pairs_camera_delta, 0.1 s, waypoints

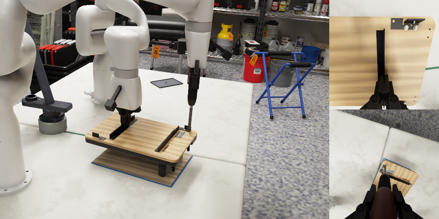R 88 -93 1049, -5 91 41, 1 41 -91, 34. L -127 30 1120, -6 91 40, -92 -21 34, 1. Camera 610, 5 -91 -40

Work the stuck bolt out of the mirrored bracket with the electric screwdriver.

R: position x=+0 y=+10 z=+0 rotation rx=+1.3 ry=+0.5 rz=-0.2 grip=-34 | L: position x=+1 y=+0 z=-1 rotation rx=+0.1 ry=-0.5 rz=-0.6 grip=-1
